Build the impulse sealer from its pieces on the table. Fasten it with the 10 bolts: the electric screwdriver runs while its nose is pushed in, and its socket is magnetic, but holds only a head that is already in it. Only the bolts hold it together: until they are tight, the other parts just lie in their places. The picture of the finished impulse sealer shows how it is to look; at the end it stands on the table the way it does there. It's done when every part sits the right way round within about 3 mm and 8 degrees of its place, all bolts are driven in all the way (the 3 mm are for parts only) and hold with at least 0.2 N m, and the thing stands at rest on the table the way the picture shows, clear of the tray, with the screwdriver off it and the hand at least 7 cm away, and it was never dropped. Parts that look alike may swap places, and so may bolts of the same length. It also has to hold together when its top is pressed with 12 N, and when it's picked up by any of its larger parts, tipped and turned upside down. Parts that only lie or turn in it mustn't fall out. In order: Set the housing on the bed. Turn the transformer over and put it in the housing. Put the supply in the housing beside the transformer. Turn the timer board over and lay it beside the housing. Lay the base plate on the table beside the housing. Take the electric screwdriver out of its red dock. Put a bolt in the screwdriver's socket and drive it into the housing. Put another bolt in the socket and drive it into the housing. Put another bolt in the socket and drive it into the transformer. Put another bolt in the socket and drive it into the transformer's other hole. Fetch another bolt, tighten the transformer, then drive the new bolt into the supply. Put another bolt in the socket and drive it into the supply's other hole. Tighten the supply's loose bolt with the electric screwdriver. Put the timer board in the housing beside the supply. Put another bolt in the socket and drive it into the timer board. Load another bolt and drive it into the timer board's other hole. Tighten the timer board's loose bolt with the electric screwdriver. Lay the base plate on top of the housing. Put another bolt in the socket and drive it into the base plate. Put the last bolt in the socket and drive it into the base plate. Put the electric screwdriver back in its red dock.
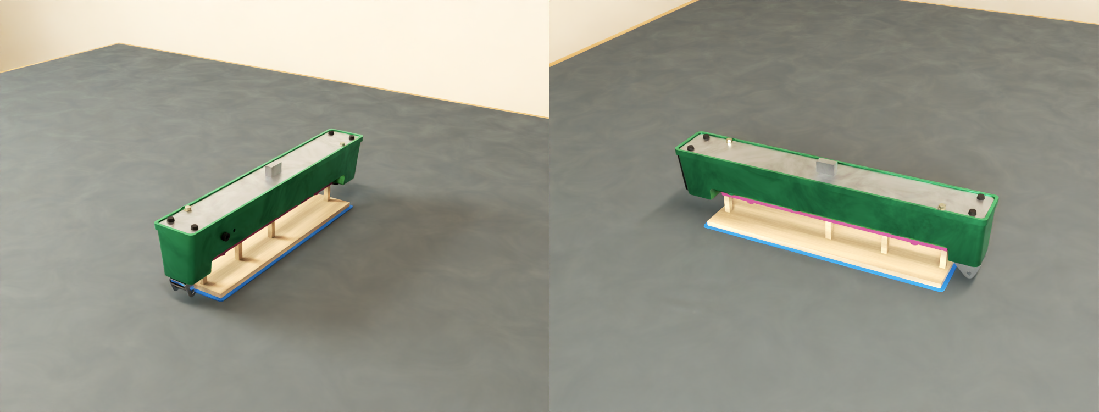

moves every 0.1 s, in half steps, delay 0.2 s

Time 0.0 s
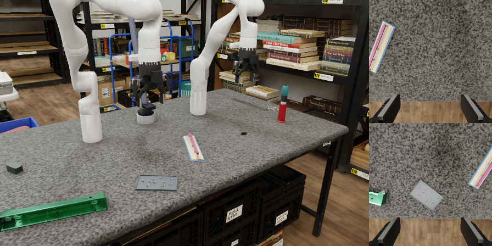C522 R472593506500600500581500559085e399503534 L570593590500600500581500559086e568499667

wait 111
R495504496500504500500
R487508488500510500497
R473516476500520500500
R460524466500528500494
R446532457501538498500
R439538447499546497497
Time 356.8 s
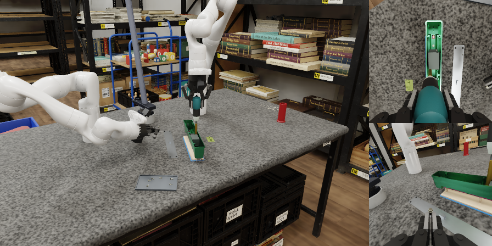C522 R470641565554531578577521439002e360579488 L514612563500600500401500486037e547506630

hold
hold
hold
hold
hold
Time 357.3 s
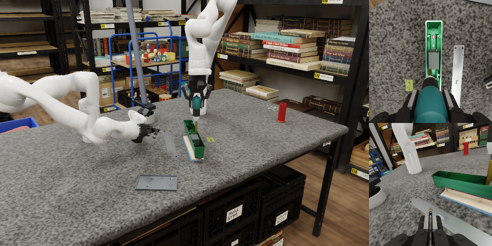C522 R470641565554531578576521439002e360579488 L514612563500600500401500486037e547506630

hold
hold
hold
L500472500
L500436500
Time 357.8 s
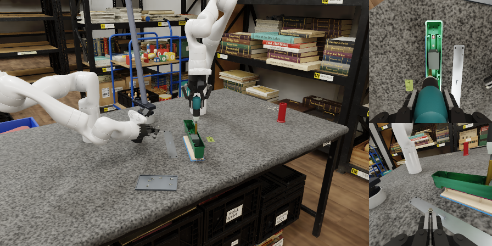C522 R470642565554531578576521439002e360579488 L514612563500600500401500486037e547506630

L498420499
L495438502500498500500
L472462504502490501500
L441474506500480500500
L416486509501472498500
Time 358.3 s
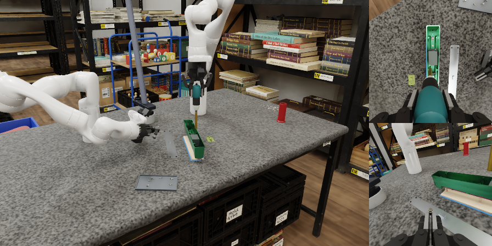C522 R470642565554531578576521439002e360579488 L514598563500600500401500484037e545504634

L410492509499468497500
L407496510500468500500
L406494509499468502500
L406492509500468500500
L409494511500468500500e451508482
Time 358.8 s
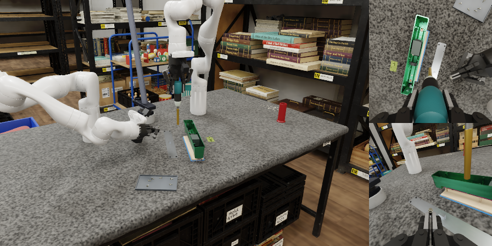C522 R470642565554531578576521439002e360579488 L491595566500600500409500459037e534503632

L427500509500474500500
L453508505500482500500
L478510502
L493504501499498502500
hold
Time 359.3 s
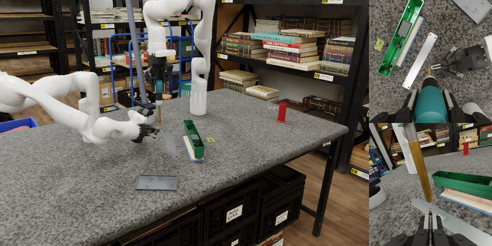C522 R470642565554531578576521439002e360579488 L473596567501600500421501439037e522505628

hold
hold
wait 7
L500500500
L498504499
L496508498
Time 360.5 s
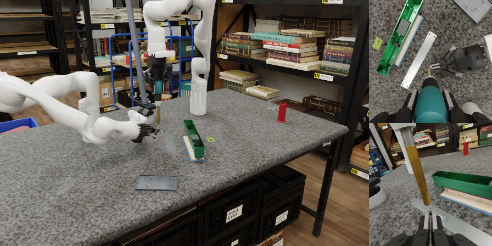C522 R470642565554531578576521439002e360579488 L473596568500600500421500439037e522504628

L496510498
L498508499
L500506500500498500500
hold
hold
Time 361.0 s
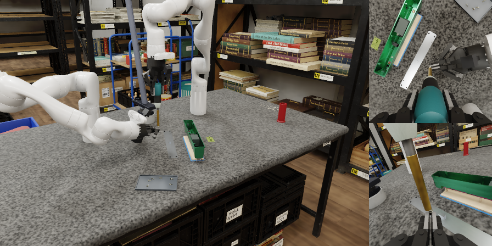C522 R470642565554531578576521439002e360579488 L472598567500600500421500439037e521505627

hold
R500498500
hold
hold
L500500500
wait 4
L503502499
hold
L505502498
L505502498
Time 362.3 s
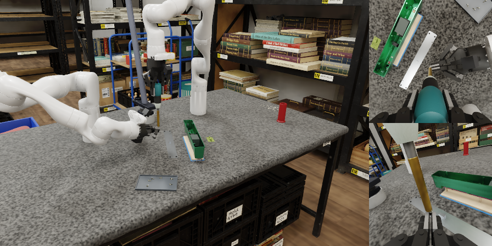C522 R470642565554532578576521439002e360578488 L472599567500600500421500438037e521505627

L503500497
R500498500501500498500 L503500497
R500498500493500491500
R500498500486500481500e481508505 L500500500
R500498500483500478500 L497500501
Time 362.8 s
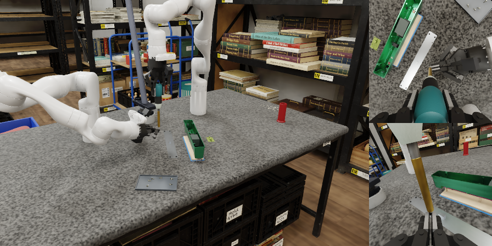C522 R470642565554531578576521439002e360579488 L473599567499600501421500438037e522505627

R500498500485500479500 L497500503499504497500
R500498500491500485500 L497500501499526497500e517510485
R500500500 L498498499498548499500e533518472
L501498498500556500500
L501496498500558500500
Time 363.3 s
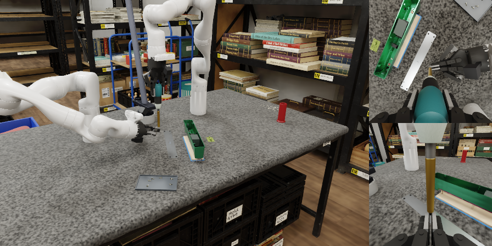C522 R470641565559532574578500438002e354582489 L472599567500600500417500444037e523506626

L500496500500558500500
L498498499500558500500
L500498500500558500500e517512485
L500498500498558499500
R500500500 L500498500498558499500e523518481
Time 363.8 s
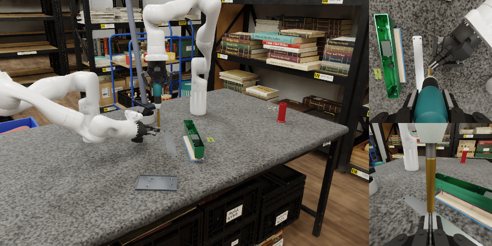C522 R470641565559532574578500437002e354582489 L472599567500600501400500495037e528509621

L500498500500554500500e529528471
L500498500500512500500e507506494
L501498498500456500500e473472530
L501498498498426499500e447456550
L500498500499420497500e440456553
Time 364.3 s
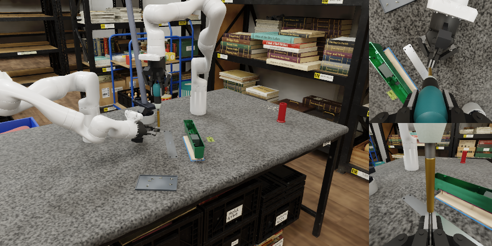C522 R470641565559532574578500438002e354582489 L472599567500600501407499536037e533514617

L500498500498428499500e444466546
L500498500498458499500
hold
hold
L500498500500500500500
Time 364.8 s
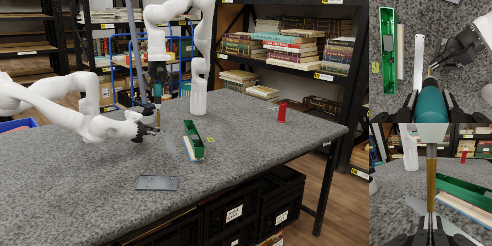C522 R470641565559531574578500437002e354582489 L472599567499600501403499476037e521505627

hold
L500500500
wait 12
R500500500500500500505
hold
hold
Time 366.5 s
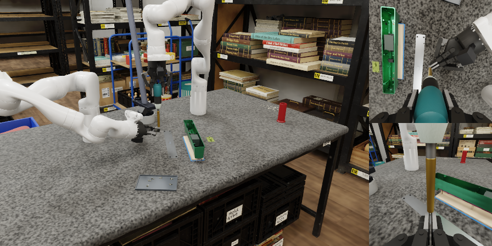C522 R470641565559532574578500438002e354582489 L472599567500600500403500476037e521505627

L500498500
R497498497500500500506
R491494490
R486488477501502503500 L500494500
R478482463503504508500 L500490500
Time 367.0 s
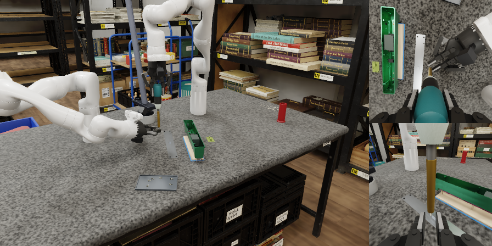C522 R470641565559532574578500438017e354582490 L472599567500600500403500476037e521505627

R479484457509512521500 L512486492
R489494457517522537500 L534486481500502500500
R499504461523528548495 L558490468500504500500
R504506463525532555500 L577498460500506500500
R507506462526536558494 L585502455500506500500
